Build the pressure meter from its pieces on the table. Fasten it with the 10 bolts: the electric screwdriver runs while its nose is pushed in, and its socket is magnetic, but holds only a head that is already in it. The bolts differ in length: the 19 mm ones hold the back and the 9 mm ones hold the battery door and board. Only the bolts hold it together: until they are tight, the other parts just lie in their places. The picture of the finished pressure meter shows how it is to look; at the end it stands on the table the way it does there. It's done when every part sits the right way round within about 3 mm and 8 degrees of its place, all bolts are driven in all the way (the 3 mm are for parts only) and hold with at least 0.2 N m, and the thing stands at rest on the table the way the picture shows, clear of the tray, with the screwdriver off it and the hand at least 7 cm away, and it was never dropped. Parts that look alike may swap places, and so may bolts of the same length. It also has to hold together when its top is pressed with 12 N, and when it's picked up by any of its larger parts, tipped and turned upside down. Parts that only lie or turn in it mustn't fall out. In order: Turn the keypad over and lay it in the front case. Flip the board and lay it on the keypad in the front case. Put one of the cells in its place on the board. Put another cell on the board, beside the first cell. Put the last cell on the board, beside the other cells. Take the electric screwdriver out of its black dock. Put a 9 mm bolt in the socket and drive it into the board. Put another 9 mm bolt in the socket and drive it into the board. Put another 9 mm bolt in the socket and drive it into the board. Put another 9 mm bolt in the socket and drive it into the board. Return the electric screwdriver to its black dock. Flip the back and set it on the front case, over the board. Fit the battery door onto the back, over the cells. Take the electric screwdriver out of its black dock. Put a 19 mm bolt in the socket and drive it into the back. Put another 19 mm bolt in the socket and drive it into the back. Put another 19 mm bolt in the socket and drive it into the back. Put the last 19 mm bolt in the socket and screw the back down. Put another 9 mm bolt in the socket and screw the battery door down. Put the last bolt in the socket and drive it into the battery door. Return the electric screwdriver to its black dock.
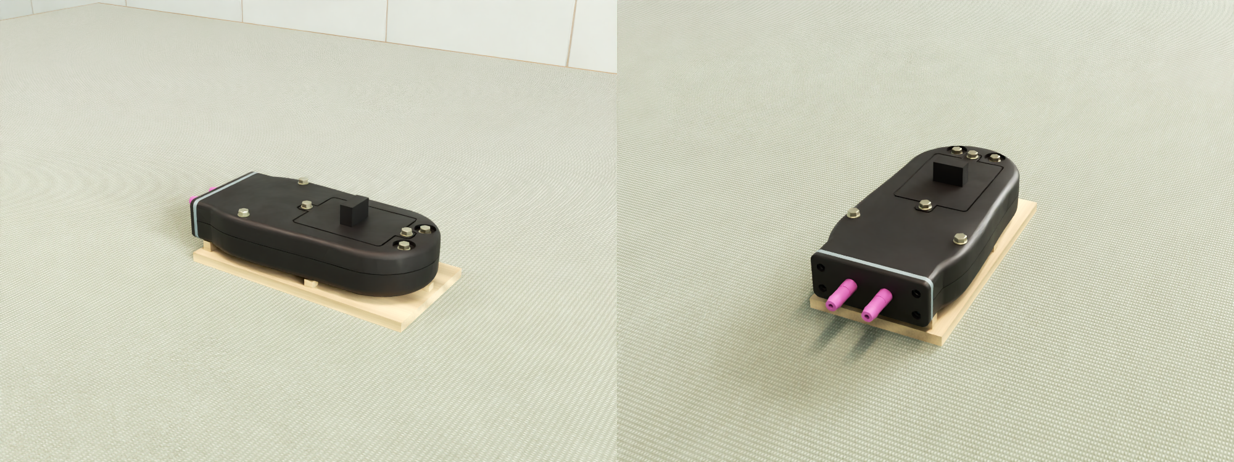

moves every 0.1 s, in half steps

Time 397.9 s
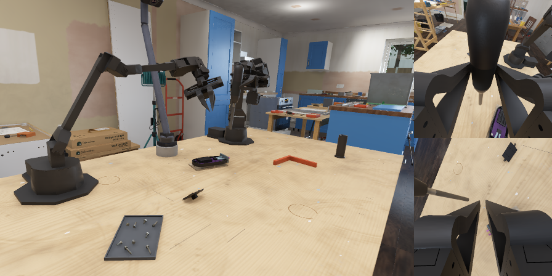C514 R511529465528582450408538510008 L531506458442531425419489558032

R475412364532562466500
R466416366530562465500
R458420369530562465500
R451426373529562466500
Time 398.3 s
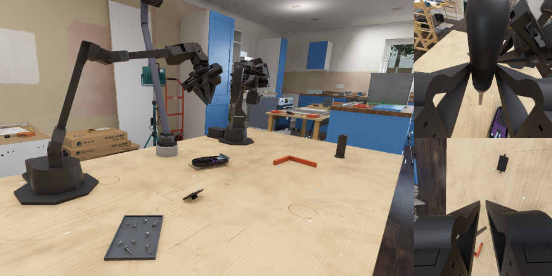C514 R507521445523585453424546545008 L531506458442531425419489558032

R443432376527564465500
R437438382527564465500
R431442387527564465500
R427446394526564466500
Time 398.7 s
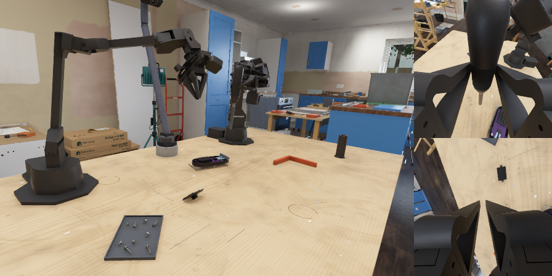C514 R499515428520588456452548574008 L531506458442531425419489558032

R422452398523564466500
R420460405523566466500
R423470408523568466500
R434482411522572467500
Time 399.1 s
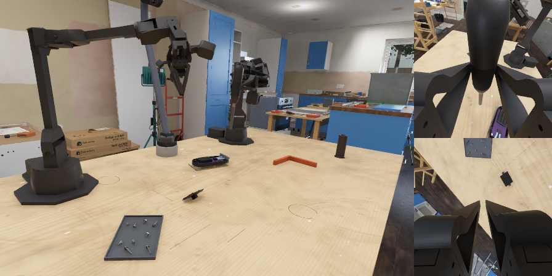C514 R488513413518590460489543590008 L531506458442531425419489558032

R450498414523576469500
R465514413521580473500
R482532414523584477500
R492544413521588481500
